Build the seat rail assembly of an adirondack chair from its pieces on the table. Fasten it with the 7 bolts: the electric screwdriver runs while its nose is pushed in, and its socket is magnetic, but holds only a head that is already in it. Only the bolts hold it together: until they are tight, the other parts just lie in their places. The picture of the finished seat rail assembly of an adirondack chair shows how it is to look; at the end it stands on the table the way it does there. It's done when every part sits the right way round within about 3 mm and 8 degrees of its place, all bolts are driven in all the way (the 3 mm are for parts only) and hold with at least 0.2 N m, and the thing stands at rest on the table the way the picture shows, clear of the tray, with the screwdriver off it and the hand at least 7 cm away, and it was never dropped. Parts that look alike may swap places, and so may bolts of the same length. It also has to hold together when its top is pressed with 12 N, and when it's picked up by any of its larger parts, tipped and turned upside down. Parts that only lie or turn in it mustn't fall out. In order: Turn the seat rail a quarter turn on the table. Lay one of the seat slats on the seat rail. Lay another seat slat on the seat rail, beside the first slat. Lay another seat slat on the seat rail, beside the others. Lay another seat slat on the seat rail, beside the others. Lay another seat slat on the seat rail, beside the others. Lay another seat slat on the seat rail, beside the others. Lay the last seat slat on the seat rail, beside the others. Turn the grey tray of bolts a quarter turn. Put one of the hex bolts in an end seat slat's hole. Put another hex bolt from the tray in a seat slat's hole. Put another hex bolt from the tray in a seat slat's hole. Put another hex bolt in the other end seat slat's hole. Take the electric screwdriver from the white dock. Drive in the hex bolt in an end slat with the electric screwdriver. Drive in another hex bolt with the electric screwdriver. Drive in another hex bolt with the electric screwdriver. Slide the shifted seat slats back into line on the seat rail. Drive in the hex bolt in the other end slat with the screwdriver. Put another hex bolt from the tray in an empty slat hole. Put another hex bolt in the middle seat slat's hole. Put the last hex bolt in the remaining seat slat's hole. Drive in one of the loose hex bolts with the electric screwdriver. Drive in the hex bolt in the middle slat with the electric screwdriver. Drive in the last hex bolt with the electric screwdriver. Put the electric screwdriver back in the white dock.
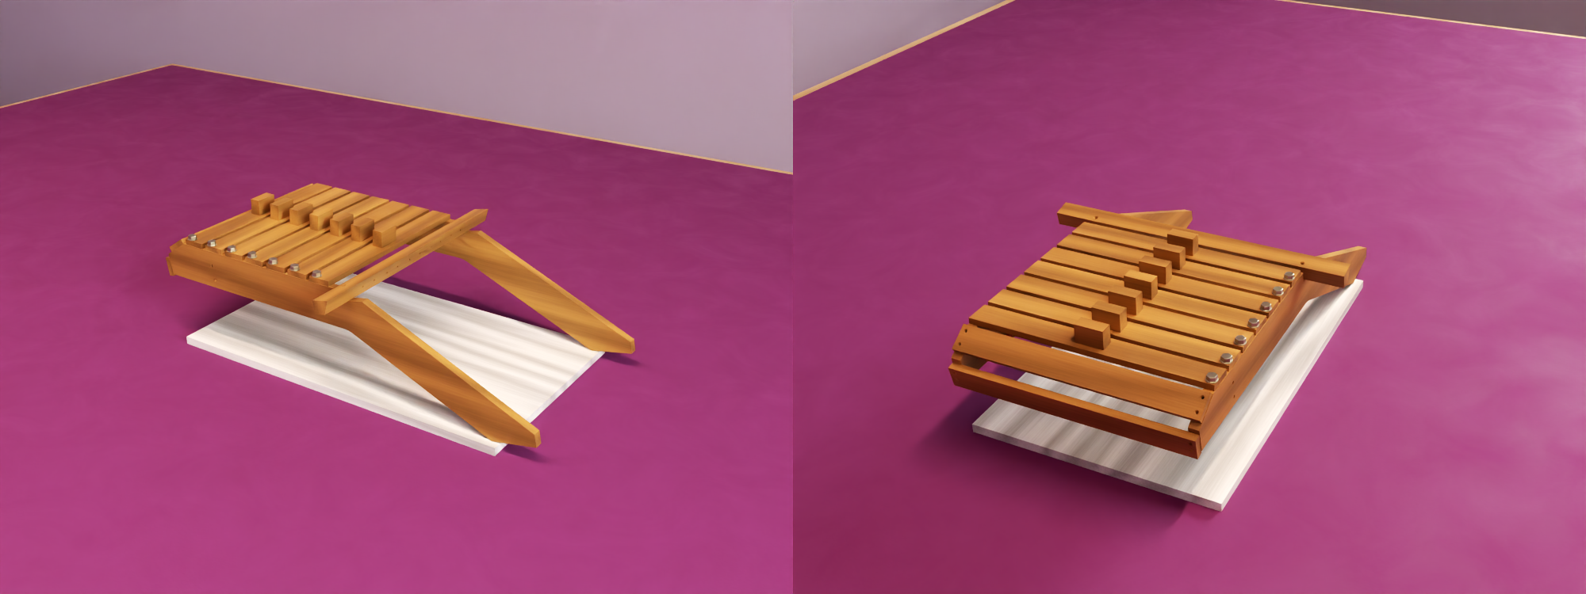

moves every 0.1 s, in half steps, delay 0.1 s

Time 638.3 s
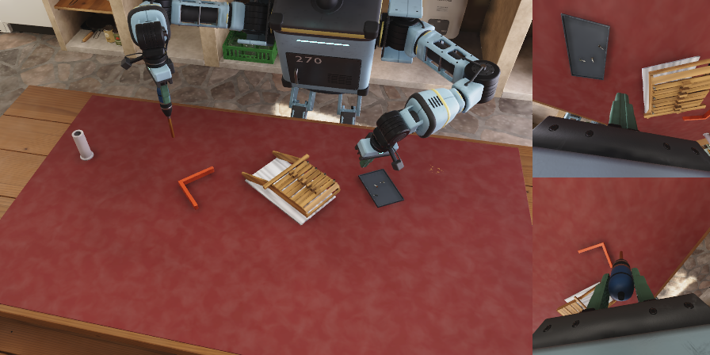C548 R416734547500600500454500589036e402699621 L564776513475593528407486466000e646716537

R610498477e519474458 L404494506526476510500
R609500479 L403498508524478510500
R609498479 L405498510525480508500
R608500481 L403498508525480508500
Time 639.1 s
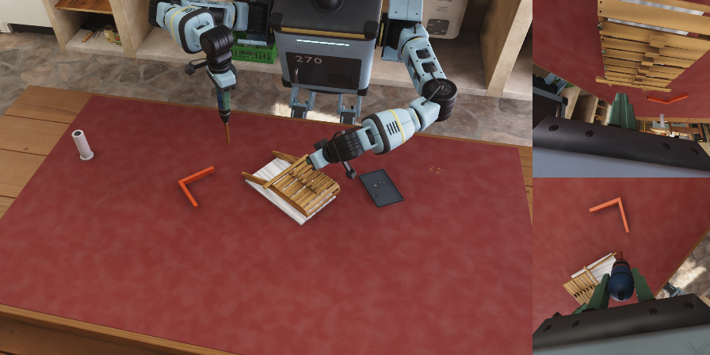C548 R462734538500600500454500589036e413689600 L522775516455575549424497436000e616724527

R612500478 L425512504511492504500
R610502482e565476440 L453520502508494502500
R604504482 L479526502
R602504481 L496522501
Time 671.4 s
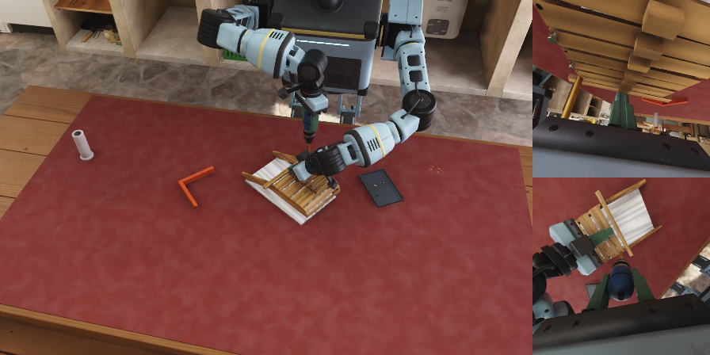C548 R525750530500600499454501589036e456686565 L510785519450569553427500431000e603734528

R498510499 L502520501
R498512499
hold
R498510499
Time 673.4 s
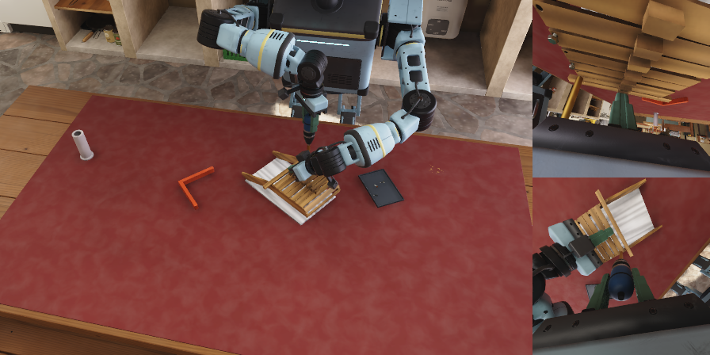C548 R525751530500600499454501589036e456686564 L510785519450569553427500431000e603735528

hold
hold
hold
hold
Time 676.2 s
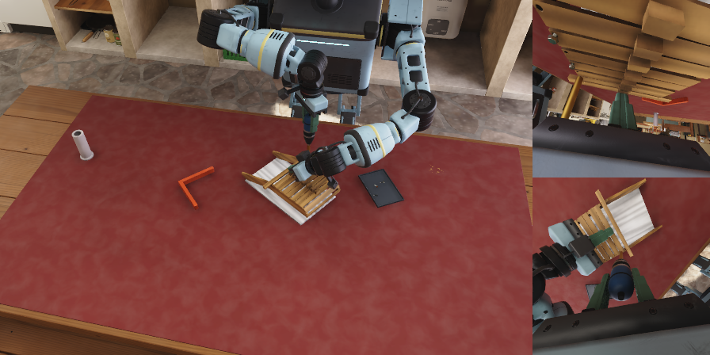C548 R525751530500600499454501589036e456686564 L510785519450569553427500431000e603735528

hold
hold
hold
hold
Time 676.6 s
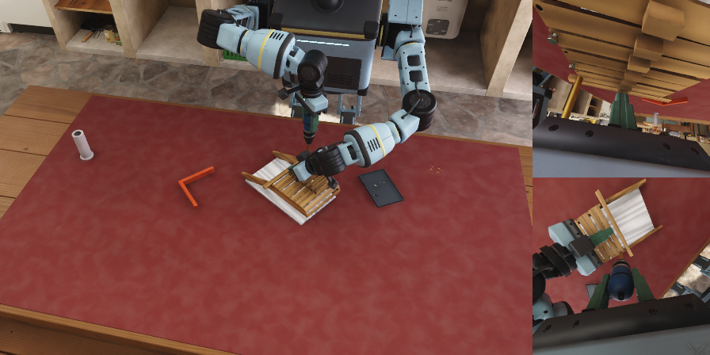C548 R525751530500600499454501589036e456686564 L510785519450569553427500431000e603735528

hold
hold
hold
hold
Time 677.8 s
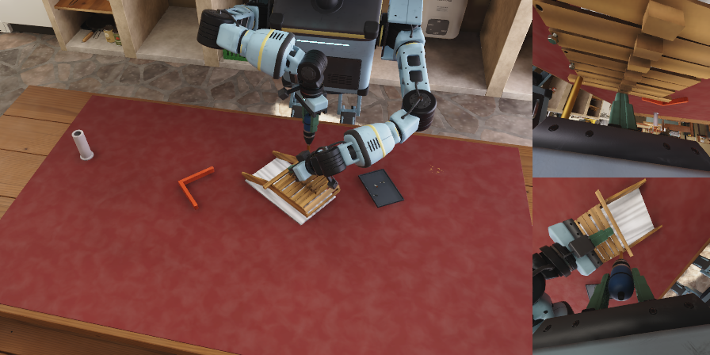C548 R525751530500600499454501589036e456686564 L510785519450569553427500431000e603735528

hold
hold
hold
hold
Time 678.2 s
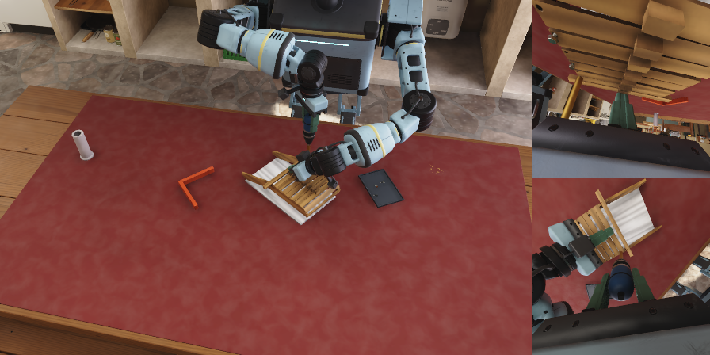C548 R525751530500600499454501589036e456686564 L510785519450569553427500431000e603735528

hold
hold
hold
R498510499
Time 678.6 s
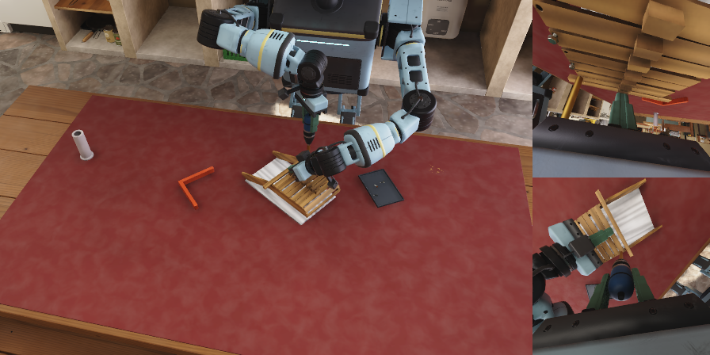C548 R525751530500600499454501589036e456686564 L510785519450569553427500431000e603735528

R498502499
R500494500
R500490500
R501482498e505486504
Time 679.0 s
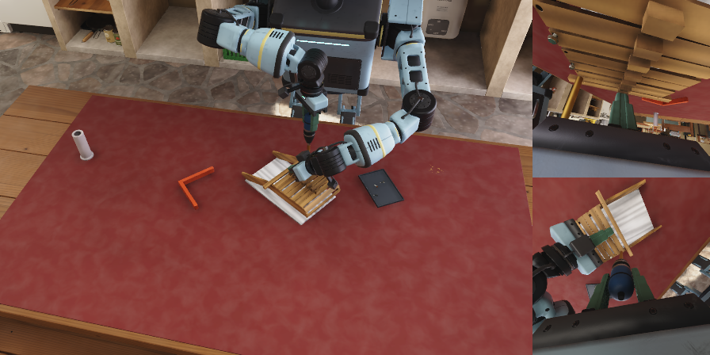C548 R525750530500600499454501589036e457685565 L510785519450569553427500431000e603735528

R501464496
R509460486 L501516503
R518472470 L499504502
R524484462 L501496496
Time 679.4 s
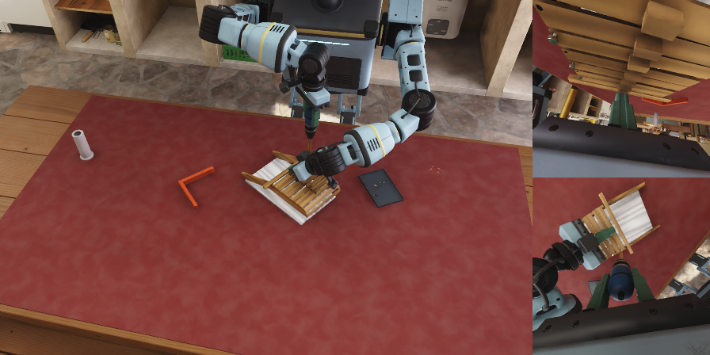C548 R526743528500600500454500589036e458683565 L510785519450569553427500431000e603734528

R521494465 L507488490
R515498478 L518486483
R507500492 L527490475
L527498473
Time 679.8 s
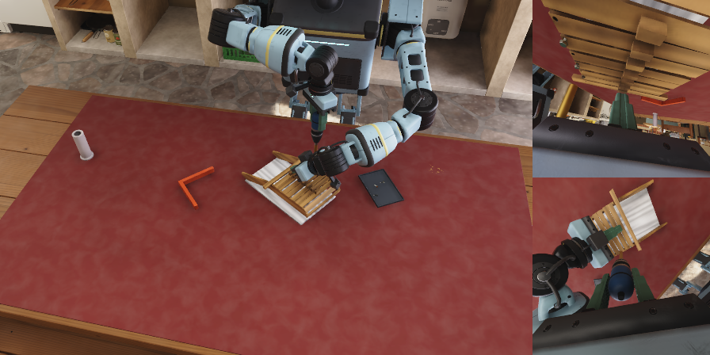C548 R530742522500600500454500589036e465684563 L513783516451570553427501431000e604733528

L522504477
L515506486
R500500500 L508504494
hold
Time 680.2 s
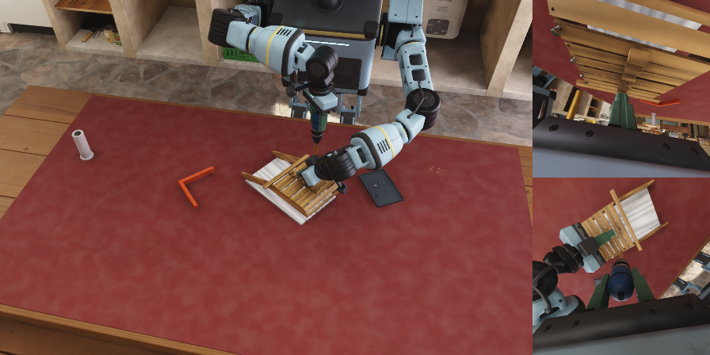C548 R530742522500600500454500589036e465684563 L517784512451570552427501431000e606733528

hold
hold
hold
hold
hold
R500498500
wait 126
R501504498
R500514494
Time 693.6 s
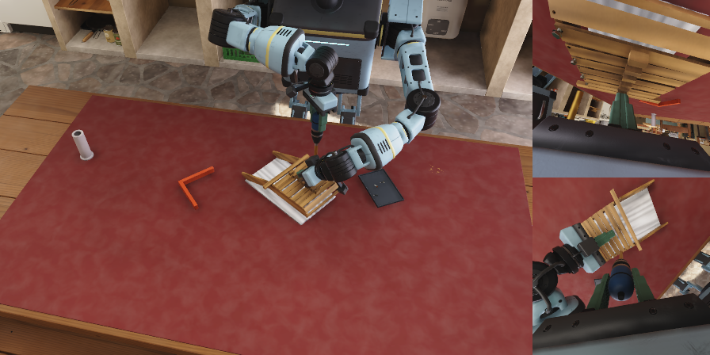C548 R530742522500600500454500589036e465684563 L517784512451570552427501431000e606733528

R500522492
R500524492
R501520496
R500514500
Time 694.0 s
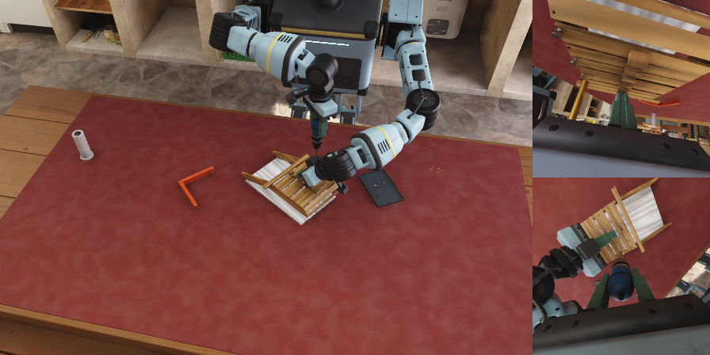C548 R530747520500600500454500589036e465686562 L517784512451570552427501431000e606733528

R501508503
hold
R501500503
R501498503
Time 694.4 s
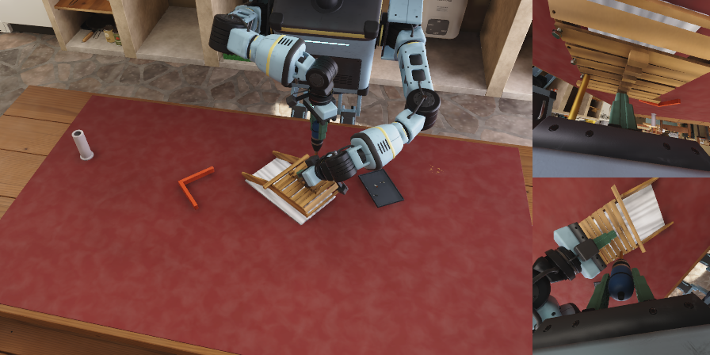C548 R530749520500600500454500589036e465688561 L517784512451570552427501431000e606733528

R501498504
hold
R501498503
hold
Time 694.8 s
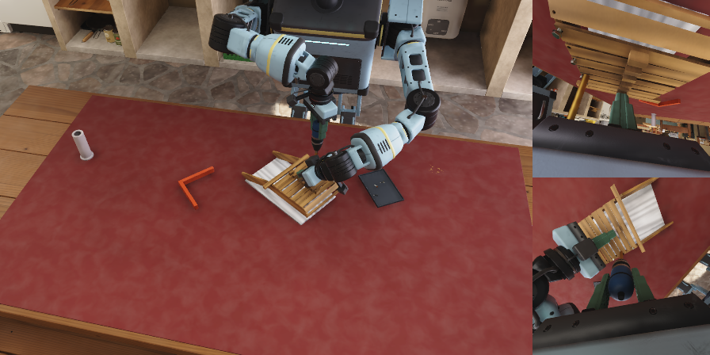C548 R531749521500600500454500589036e465687561 L517784512451570552427501431000e606733528

R500496500
R500494500
R498486499
R495476503
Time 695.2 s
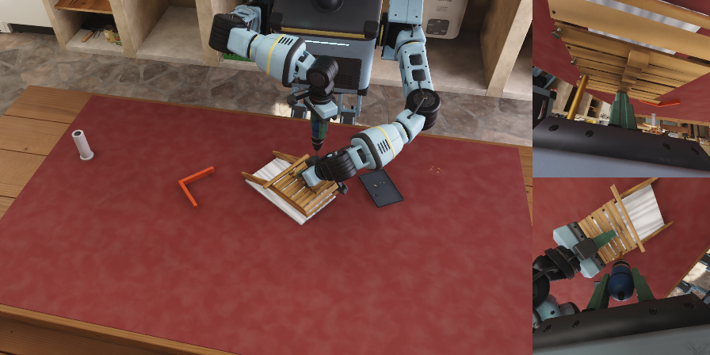C548 R531749521500600500454500589036e465687561 L517784512451570552427501431000e606733528

R497470503
R498472506
R499480504e502484507
R499488502 Le499494497
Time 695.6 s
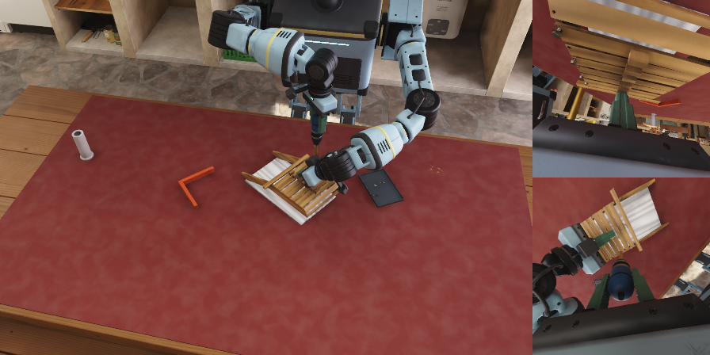C548 R530743522500600500454500589036e465685562 L517784512451570552427501431000e606733528

hold
R500498500
hold
L500500500
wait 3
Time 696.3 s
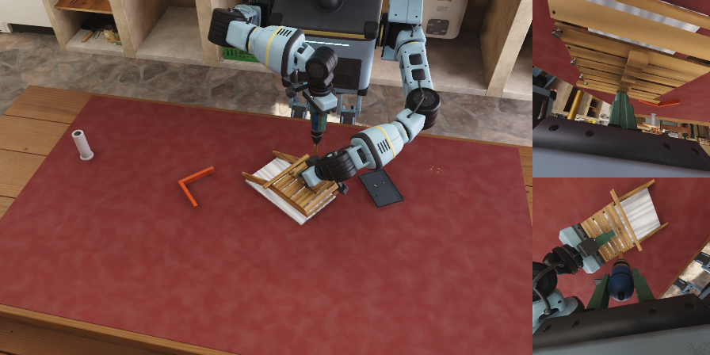C548 R530743522500600500454500589036e465684563 L517784512451570552427501431000e606732527

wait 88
R503506503 L499504502
R506516506 L497508503
R508520509 L497510501
R506518506 L501512498
R503512503 L503514499
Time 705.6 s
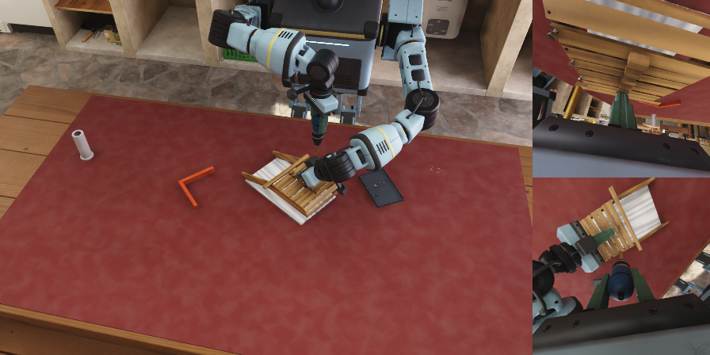C548 R531746523500600500454500589036e465685562 L517785512451570553427501431000e605733527

R502508501 L504520501
R500504500 L506522502
R499504497
R499502497
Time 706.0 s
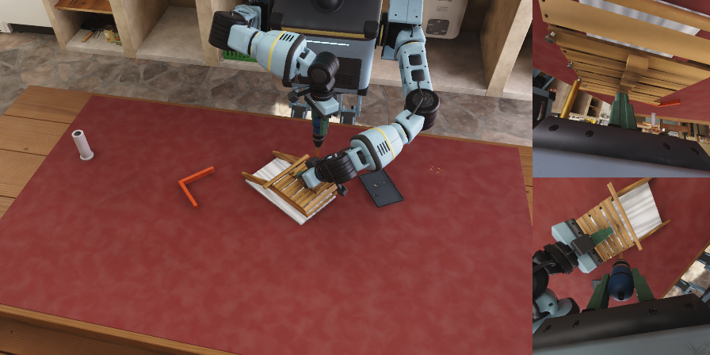C548 R532748524500600500454500589036e465686562 L517785512450569553427500431000e606734528

hold
R501502498
R501504496
R501508498
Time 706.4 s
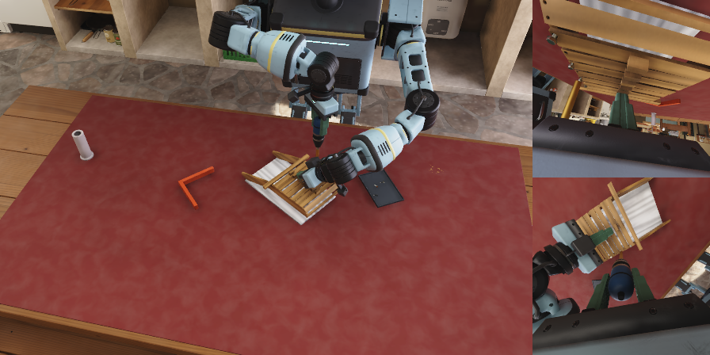C548 R532748523500600500454500589036e465686562 L517785512450569553427500431000e606734528

R498512499
R498512499
hold
R499510497
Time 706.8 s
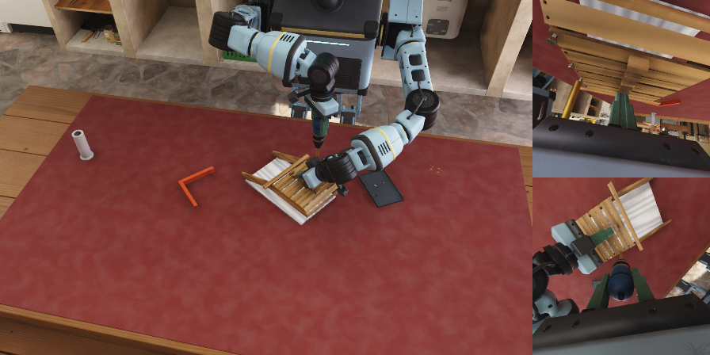C548 R532749523500600499454501589036e465686562 L517785512450569553427500431000e606734528

hold
hold
R500510500
hold
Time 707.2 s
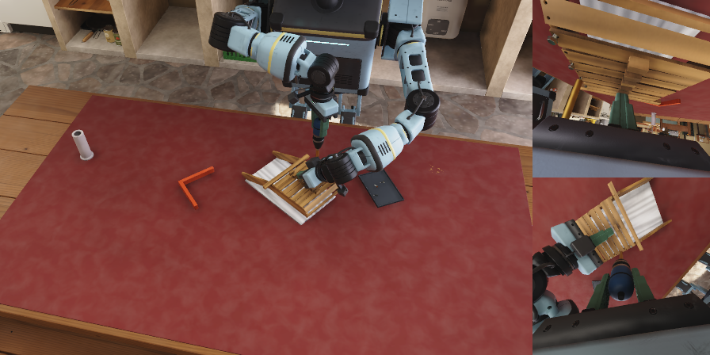C548 R532749523500600499454500589036e465687562 L517785512450569553427500431000e606734528

hold
R501510498
hold
hold
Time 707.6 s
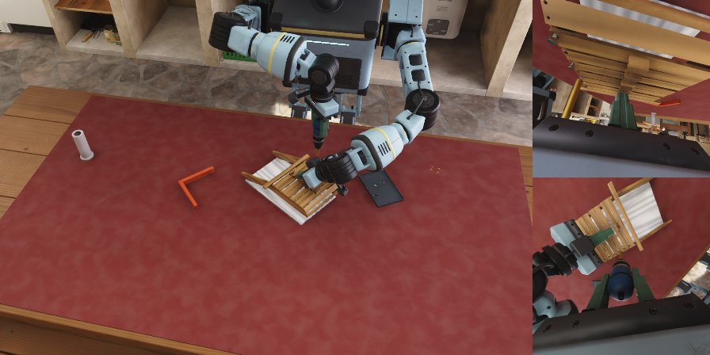C548 R532749523500600499454501589036e465687562 L517785512450569553427500431000e606734528

R500510500
hold
hold
hold
